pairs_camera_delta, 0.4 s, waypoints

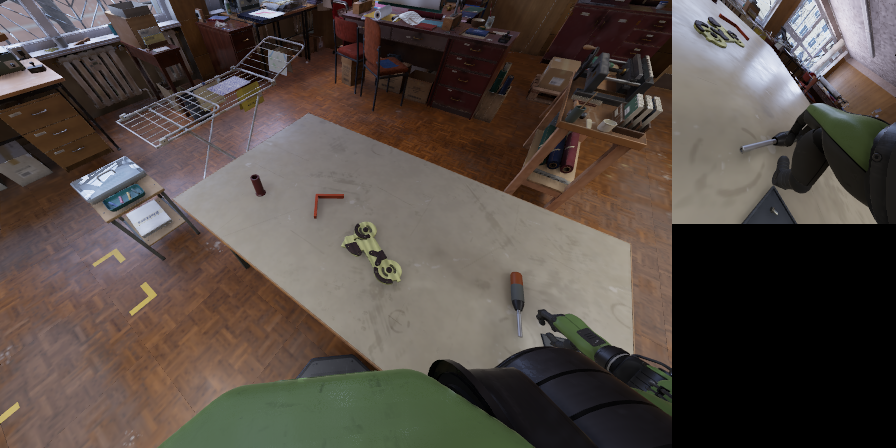R 614 309 664, 7 34 94, -28 -90 35, 9, tips 17 30 105, 18 64 106, 6 44 68, -10 40 59. Base. Head -5 54. Camera 1537, 0 -59 -81

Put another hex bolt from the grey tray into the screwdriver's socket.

position x=+19 y=+34 z=-12 rotation rx=-6.4 ry=+2.5 rz=+15.6 grip=-5 thumb thumb_x=+1 thumb_y=+2 thumb_z=+1 index index_x=+0 index_y=-2 index_z=+1 middle middle_x=+0 middle_y=+0 middle_z=+1 ring ring_x=+0 ring_y=+1 ring_z=+2 | base forward=+0 left=+0 turn_left=+0.0
